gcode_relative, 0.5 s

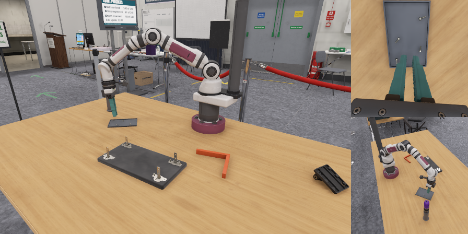R 266 -406 817, -2 11 -99, 77 63 5, 11. Camera 907 504 1232, -73 -57 -38, -62 79 0

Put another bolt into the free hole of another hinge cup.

G91 G1 X-13.5 Y-24.0 Z-31.8 A-5.1 B-1.1 C3.6 S11.2
